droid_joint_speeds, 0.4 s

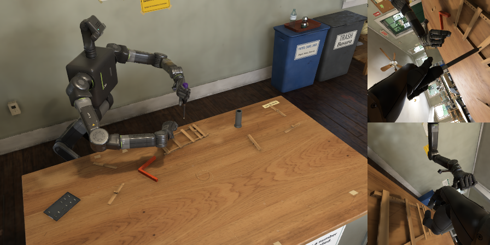R joints 55 44 -63 76 137 -61 -112, 505 -123 845, 25 57 -78, -30 81 50, 3, tips 18 34 107, 18 61 108, 7 43 74, -10 40 66, -21 39 60. L joints 65 37 -64 100 -106 23 97, 592 12 1004, 90 -32 -29, 33 94 -4, 0, tips 64 -97 79, 21 -37 84, 5 -30 71, -10 -28 66, -29 -45 75. Torso joints 271. Base. Camera 978 -1519 2001, -22 77 -59, 97 25 -5

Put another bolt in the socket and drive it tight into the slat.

[0.23, 0.03, -0.36, 0.17, -0.30, 0.59, 0.85, 0.96, 0.000, 0.000, 0.000, 0.000, 0.000, 0.000, 0.000, 0.000, 0.000, 0.000, 0.000, 0.000, 0.000, 0.000, 0.000, -0.38, -0.01, 0.18, 0.02, -0.82, 0.03, 0.35, 1.00, 0.000, 0.000, 0.000, 0.000, 0.000, 0.000, 0.000, 0.000, 0.000, 0.000, 0.000, 0.000, 0.000, 0.000, 0.000, 0.001, 0.000, 0.000, 0.000]
